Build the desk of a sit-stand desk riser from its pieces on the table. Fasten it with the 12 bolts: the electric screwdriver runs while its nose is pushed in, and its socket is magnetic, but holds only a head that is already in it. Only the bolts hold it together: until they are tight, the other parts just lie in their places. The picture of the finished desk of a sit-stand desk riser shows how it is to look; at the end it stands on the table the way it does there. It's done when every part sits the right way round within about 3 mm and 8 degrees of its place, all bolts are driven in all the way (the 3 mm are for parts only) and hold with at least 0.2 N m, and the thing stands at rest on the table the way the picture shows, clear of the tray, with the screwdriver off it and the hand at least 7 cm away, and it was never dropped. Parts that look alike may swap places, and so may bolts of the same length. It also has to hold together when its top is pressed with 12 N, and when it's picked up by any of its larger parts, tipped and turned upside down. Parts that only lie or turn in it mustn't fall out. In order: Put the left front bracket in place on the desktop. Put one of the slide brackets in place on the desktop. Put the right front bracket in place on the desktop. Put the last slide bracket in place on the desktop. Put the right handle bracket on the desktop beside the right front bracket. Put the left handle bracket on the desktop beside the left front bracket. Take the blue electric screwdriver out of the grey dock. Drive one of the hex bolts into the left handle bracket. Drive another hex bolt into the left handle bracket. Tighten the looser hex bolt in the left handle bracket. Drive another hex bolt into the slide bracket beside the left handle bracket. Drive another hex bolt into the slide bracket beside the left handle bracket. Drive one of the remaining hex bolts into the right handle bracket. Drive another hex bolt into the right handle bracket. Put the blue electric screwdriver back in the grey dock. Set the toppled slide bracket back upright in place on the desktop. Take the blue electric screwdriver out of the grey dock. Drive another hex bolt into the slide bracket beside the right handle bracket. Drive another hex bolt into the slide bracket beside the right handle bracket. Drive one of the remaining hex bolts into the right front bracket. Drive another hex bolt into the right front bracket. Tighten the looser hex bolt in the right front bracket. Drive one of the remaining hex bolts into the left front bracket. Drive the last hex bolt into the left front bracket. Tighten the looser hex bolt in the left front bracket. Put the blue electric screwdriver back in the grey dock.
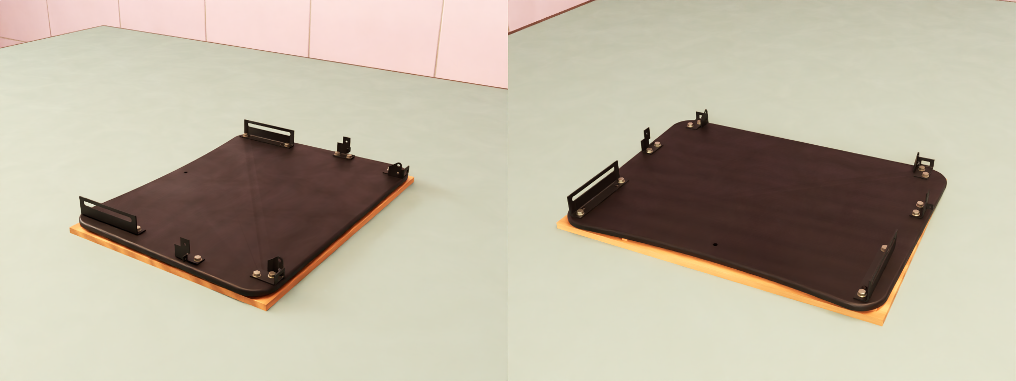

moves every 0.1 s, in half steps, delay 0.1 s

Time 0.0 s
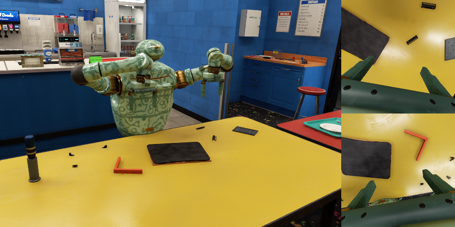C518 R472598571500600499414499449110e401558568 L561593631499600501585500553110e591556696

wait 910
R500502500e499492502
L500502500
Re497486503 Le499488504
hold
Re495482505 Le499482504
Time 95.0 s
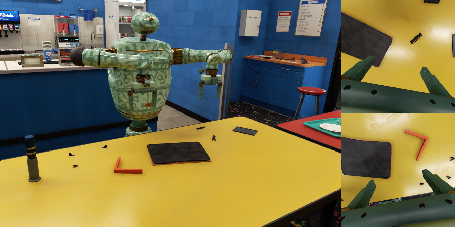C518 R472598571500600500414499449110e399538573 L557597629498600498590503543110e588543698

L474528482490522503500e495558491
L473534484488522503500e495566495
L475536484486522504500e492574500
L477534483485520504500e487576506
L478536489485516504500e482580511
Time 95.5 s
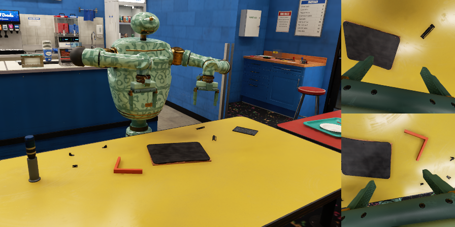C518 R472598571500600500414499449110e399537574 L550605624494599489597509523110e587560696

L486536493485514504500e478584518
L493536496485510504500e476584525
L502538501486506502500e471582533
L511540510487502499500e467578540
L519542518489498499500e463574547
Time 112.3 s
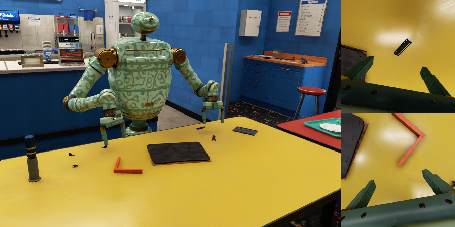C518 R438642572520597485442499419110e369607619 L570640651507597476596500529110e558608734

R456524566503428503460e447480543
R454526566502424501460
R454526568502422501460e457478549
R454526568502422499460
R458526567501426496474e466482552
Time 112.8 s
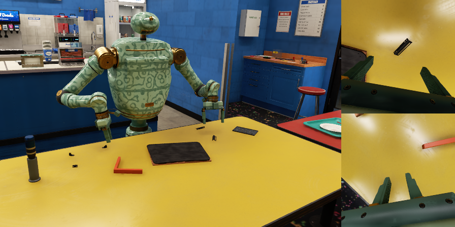C518 R427649591522597502509500400024e356602631 L570640651507597476596500529110e558608734

R461524562502432493500
R471516545503448495500
R482510526501468498500e491492519
R490504511499486498500
R497500505500496500500
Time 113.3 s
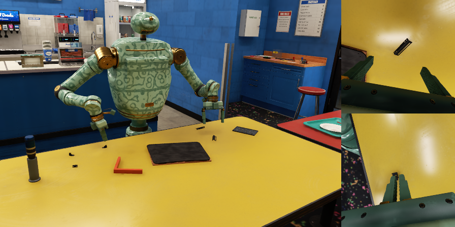C518 R418653604523596514554500416007e349597642 L570640651507597476596500529110e558608734

hold
hold
hold
R500500500
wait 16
R501506502
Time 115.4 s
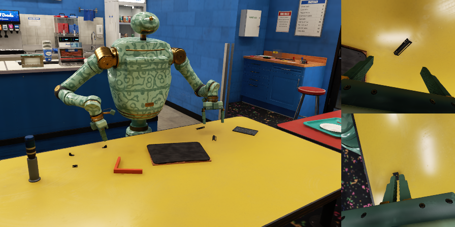C518 R418654604522596514554500416007e349597642 L570640651507597476596500529110e558608734

R501512502
R503520503
R505528505501500502500
R506526507
R503518503
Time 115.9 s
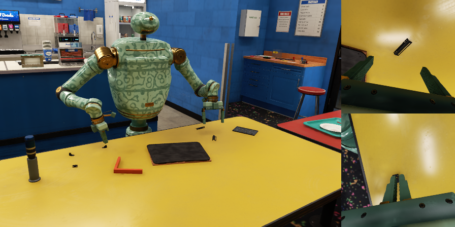C518 R419658605522596515554500416007e351600644 L570640651507597476596500529110e558608734

R502514501
R502512501e509512510
R502508501
R502504501
hold
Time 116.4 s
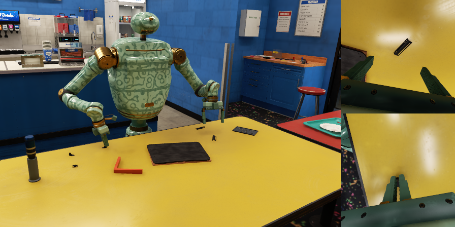C518 R420662606522597515554501416007e353602645 L570640651507597476596500529110e558608734

hold
R500500500500500500493
hold
hold
hold
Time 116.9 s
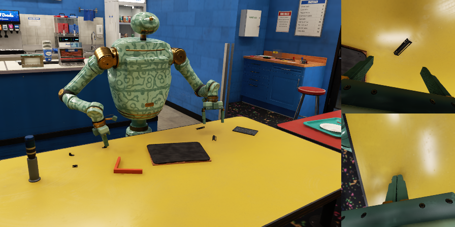C518 R420662606522597515554500416000e354603645 L570640651507597476596500529110e558608734

hold
hold
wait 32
R498498501
R500494500
R500486500
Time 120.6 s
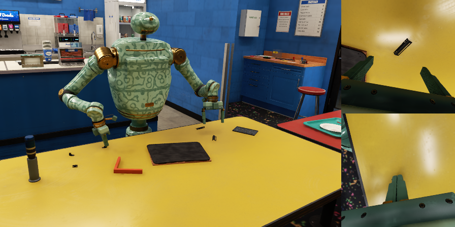C518 R420662606522597515554501416000e353602645 L570640651507597476596500529110e558608734

R501472502
R505458503
R516452504500498500500e491486473
R533454506500494500500
R559464511498488501500
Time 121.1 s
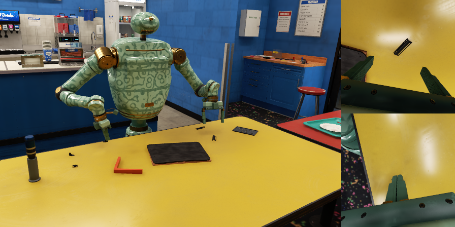C518 R423653607521597514555500417000e351599641 L570640651507597476596500529110e558608734

R580478514498482501500e547530436
R593488516499474502500
R598494517499468502500e588548435
R599496515498460501500
R601498514500452500500e610538448
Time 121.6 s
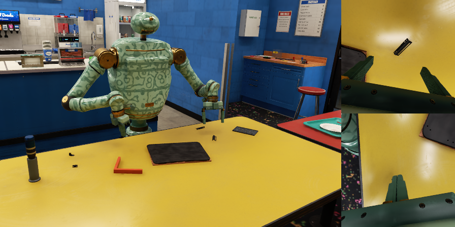C518 R446648611515597517573500432000e366607624 L570640651507597476596500529110e558608734

R600498517500446500500
R600500519500440500500
R594502518502436499500e615514467
R585504516504434499500e605500468
R576506515506436498500
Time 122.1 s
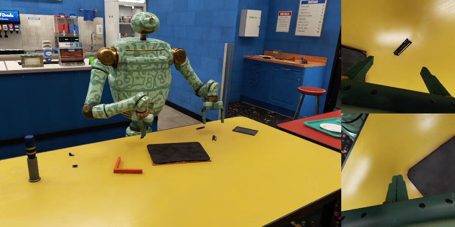C518 R472649616503597523598501482000e397614611 L570640651507597476596500529110e558608734

R564508514506444498500
R546508510505460497500e555492489
R527504507503476497500
R511502503e512494493
hold
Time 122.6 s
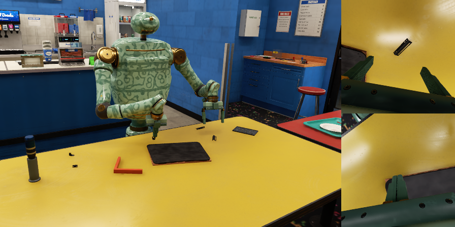C518 R484651619494596526598501522000e417612606 L570640651507597476596500529110e558608734

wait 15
R500498500
hold
hold
hold
hold
hold
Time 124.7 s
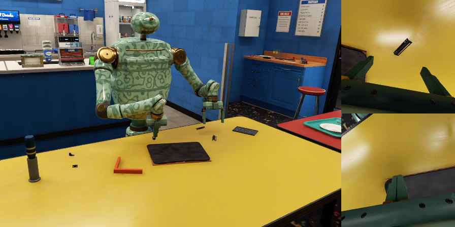C518 R484651619494596526598500521000e417611605 L570640651507597476596500529110e558608734

R498500501
R495504495
R492510492
R487518489
R484522486498500501500
R487522489
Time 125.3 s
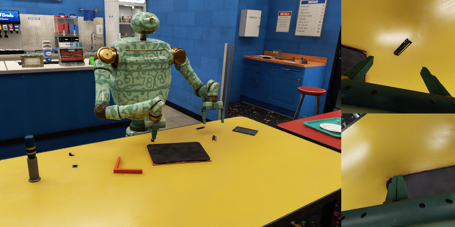C518 R482654617494596526598500521000e415612606 L570640651507597476596500529110e558608734

R492520494
R498514499
R500510500
R500506500
R500504500
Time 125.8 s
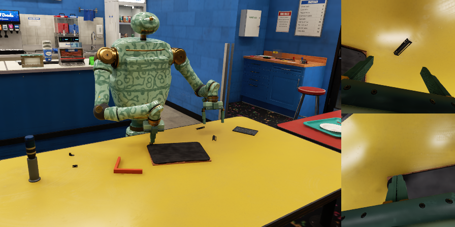C518 R481658615494596526598501521000e413614609 L570640651507597476596500529110e558608734

hold
hold
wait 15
R499500502
R499500504
hold
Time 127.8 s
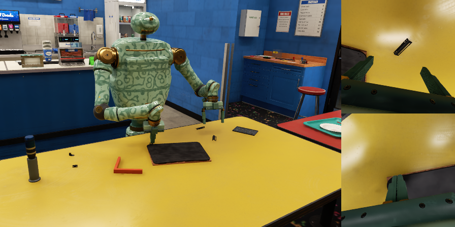C518 R481659615494596526598500521000e413614609 L570640651507597476596500529110e558608734

hold
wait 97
R498500501500500500514
R498500501500500500510
R500500500
hold
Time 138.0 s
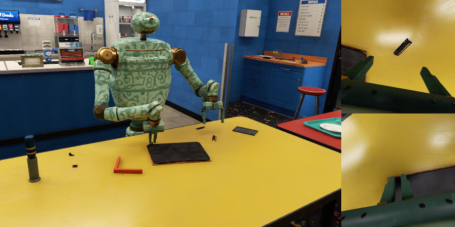C518 R481659616494596526598501521010e413614609 L570640651507597476596500529110e558608734

L499500504
L494504516502496501500
L487510530505492503500e491498521
R500496500 L481518551510488506500
R499492498 L476524571513484509474e485490552
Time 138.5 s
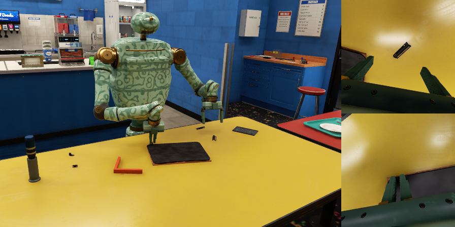C518 R481659616494596526598500521010e413614609 L569641654507597478595501532110e557608736

R501482496 L473526584515480508500
R501472496 L468528587515478508500e476484564
R495460491498500499500e498484478 L466530590517478508500
R487456481496500499500 L468532587517478508500
R470462467493500498500 L470528583516480506500e466480552
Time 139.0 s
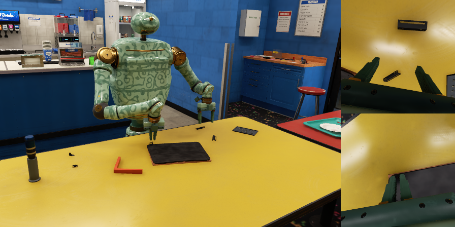C518 R480653614494597525598500521010e413612605 L561649676502600491587503550084e550604753

R450476453489500497500 L476524573514482505500
R436484440482500496500 L482516550511488503500
R428490432481500497500e427492499 L489508530507494502500
R427492429481498497500 L495502512
R427492430480500495500 L497500503502498499500
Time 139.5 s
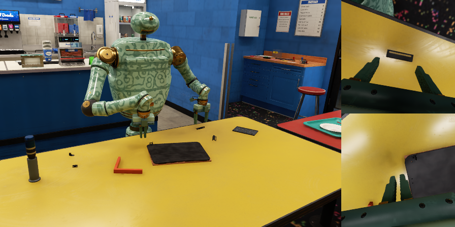C518 R467646600498599512598500521010e398607601 L555654692498600502579501561084e544600763

R427492430480500495500e428490517
R427492430480500495500
R427494430480500495500 L501500502
R427494430481500497500e436484525
R432492433481500497500 L500500500
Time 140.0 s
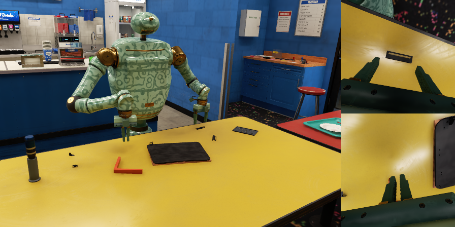C518 R447645581503600493598498522010e378603605 L555654692498600503578500562084e544600764

R441492441482500496500
R459496457487500497500
R477498475491500498500
R491498490
R498498499
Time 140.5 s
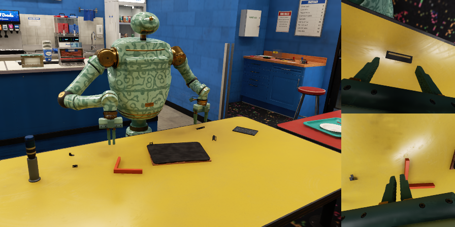C518 R433643567506598480598498522010e366599609 L555654692498600503578500562084e544600763

hold
hold
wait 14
L501506502
L502514501
L502524501
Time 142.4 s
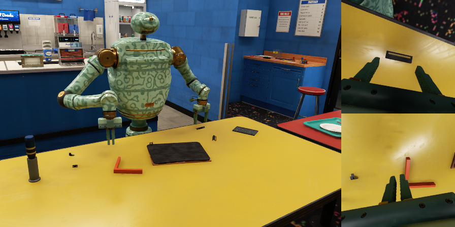C518 R433643567506598480598498522010e366599609 L555655692498600503578500562084e543600763

L502530501501500502500e480514495
L502528501
L500520500
L500514500
L500512500
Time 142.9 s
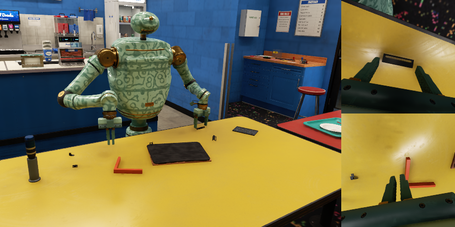C518 R433643567506598480598498522010e366598610 L556662693497600503579500562084e540603762

L501508502
L500504500
L500502500
hold
hold
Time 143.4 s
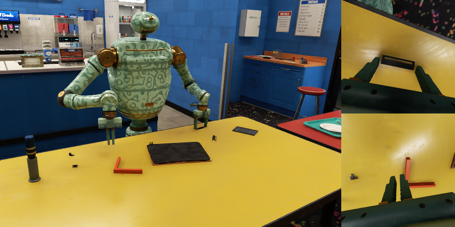C518 R433643567506598480598498522010e366598610 L556664693497600503579500562084e539603762

L500500500500500500460
L500500500500500500460
L500500500500500500490
L500500500498500501490
L500500500500500500490
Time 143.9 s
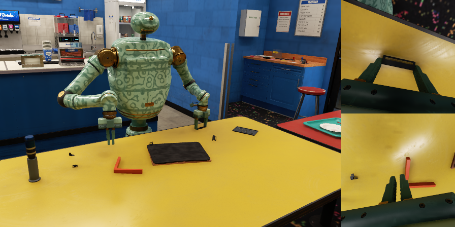C518 R433643567506598480598498522010e366598610 L556664693497600503579501562073e539603762

hold
hold
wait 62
L500496500
L500490500
L500478500
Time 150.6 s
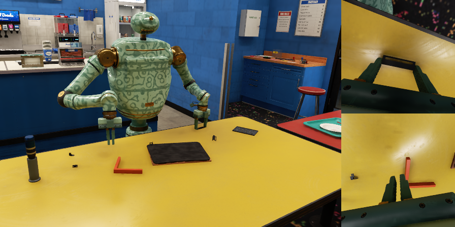C518 R433643567506598480598498522010e366598610 L556664693497600503579500562073e539603762

L500462500
R508498506501498498500 L496450493499498502500
R518496514505496495500 L488444485497492505500e528490497
R536490528513494486500e510512499 L476454463493480512500
R555484543519490476500 L461468438489468522500
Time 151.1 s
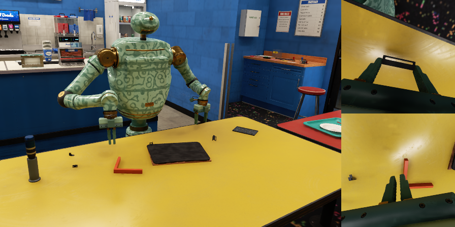C518 R435643568508598481597496523010e367599609 L555653691496600502577502564073e544600763

R568482552521486471500 L451480424488460526500
R575480556525484469503e522520504 L445486418489456530500e507534448
R580478557524484467500 L444488414490454534500
R583478556524484465500 L445488411493454535500e492540440
R584478558524484465496 L445484409495456536500
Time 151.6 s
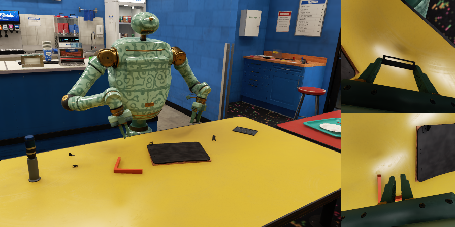C518 R453638582535594504589466531013e372604610 L542647671474596487545524586073e549607750

R582478557524486465500e540534518 L443480410496458538500e483536438
R580478557524486465500 L443480412498458540500
R580476557524486465500 L443482412501460541500e469534440
R579476555522486465500 L443482412503462543500
R579478555521486463500e555536535 L445478409505462542500e464530435
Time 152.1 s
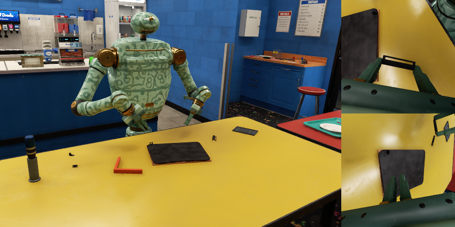C518 R476631598560574529567433531008e383612614 L528642646450581471497532595073e545616733

R574484553518488468500 L445476409508464544500
R567490548516492473500 L443478410508466545500e454522436
R554500539510496483500 L444480416510468545500
R541510528504498493500 L446480421511472542500e451516443
R528514519 L458484437509480533500
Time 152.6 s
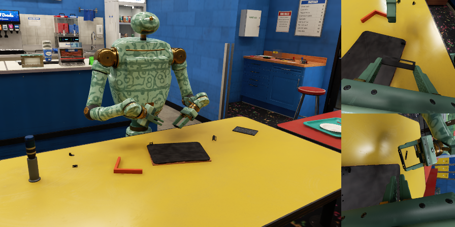C518 R495628611573551546545414524008e397620623 L513637622432560458457514589073e535622715

R518510512499500498500 L472490456506486521500
R507506504 L486496477501492512500
R501502502 L494498491
L498500499501500502500
hold
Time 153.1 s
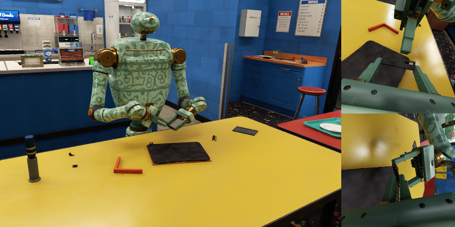C518 R499630614574549546543413524008e400621625 L507635612427548452446501584073e529624708

hold
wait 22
R503502503
R508504506e511504511
R513508509
R518510512
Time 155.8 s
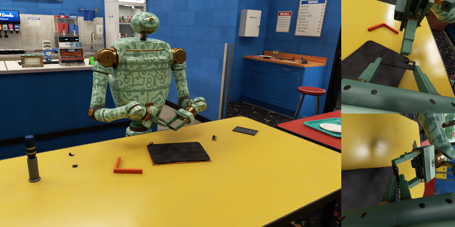C518 R500631614574550546543413524008e401622626 L507635612426548453446500584073e529624707

R516512512502500499500
R513510509 L500498500
R510506508
R510504506
hold
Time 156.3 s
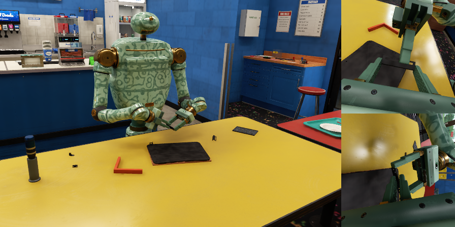C518 R504634617574549547543413524008e405623629 L507635612426548453446500584073e529624707

R502500501
R501500502
R501500502
hold
R500500500500500500492
hold
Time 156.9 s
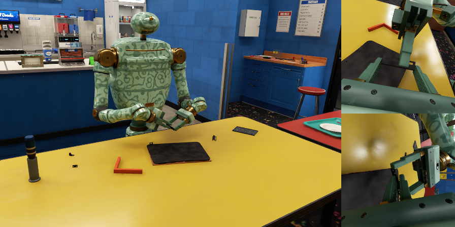C518 R505634617574549547543413524008e406623629 L507635612426548453446500584073e529624707

hold
hold
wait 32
L501498502500500500514
hold
hold
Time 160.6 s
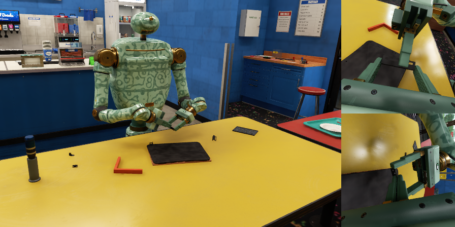C518 R505634617574549547543413524000e406623629 L507635612426548453446500584087e529624707

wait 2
L502498501
L508492506
L516486512
L528482519499500496500
L543480530500502492500e532492520
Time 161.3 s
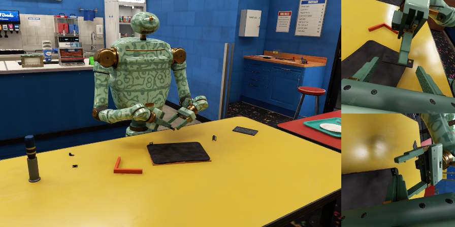C518 R505634617574549547543413524000e406623629 L510633614426549453446500584087e531623709

R499498498501502502500 L560486538502504483500
R502500491506506509500 L574500542504508470500
R504504482515514519500 L583510546506512459500e566472524
R506508469525524531500 L588518551506516453500
R506510461531532539500 L591520552509518450500e562466523
